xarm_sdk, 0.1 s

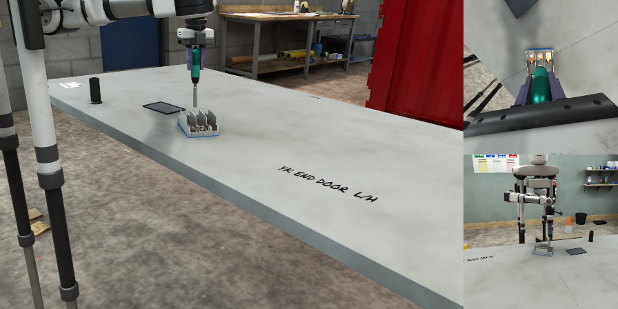R 676 -22 964, 0 0 -100, 97 -25 0, 30. Base. Camera -194 -1081 1210, 65 65 -38, 72 -70 4
arm.set_servo_cartesian([675.7, -22.4, 964.1, -179.9, -0.1, 75.4])
arm.set_gripper_position(235)
base.move(0.0, 0.0, 0.0)

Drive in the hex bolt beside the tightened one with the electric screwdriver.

arm.set_servo_cartesian([676.0, -21.8, 964.1, -180.0, -0.1, 75.4])
arm.set_gripper_position(4)
base.move(-0.1, -0.1, 0.0)
